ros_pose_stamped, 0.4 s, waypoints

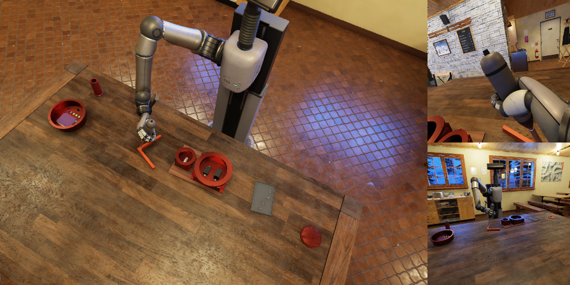R 509 -165 172, 21 88 -44, 98 -16 15, 0, tips 14 40 101, 17 47 104, 4 47 103, -10 46 101. Base. Camera 977 258 1168, -50 -17 -85, -47 88 10
pose: {position: {x: 0.5092, y: -0.1652, z: 0.1723}, orientation: {x: -0.618, y: -0.580, z: -0.442, w: 0.293}}
gripper: {position: 0.0000}
thumb: {thumb_x: 0.0144, thumb_y: 0.0398, thumb_z: 0.1010}
index: {index_x: 0.0175, index_y: 0.0473, index_z: 0.1043}
middle: {middle_x: 0.0038, middle_y: 0.0468, middle_z: 0.1031}
ring: {ring_x: -0.0102, ring_y: 0.0460, ring_z: 0.1013}
base: {forward: 0.0000, left: 0.0000, turn_left: 0.000}

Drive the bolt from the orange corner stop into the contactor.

pose: {position: {x: 0.5088, y: -0.1690, z: 0.1551}, orientation: {x: -0.614, y: -0.575, z: -0.449, w: 0.301}}
thumb: {thumb_x: 0.0175, thumb_y: 0.0444, thumb_z: 0.0999}
index: {index_x: 0.0173, index_y: 0.0401, index_z: 0.1010}
middle: {middle_x: 0.0038, middle_y: 0.0460, middle_z: 0.1028}
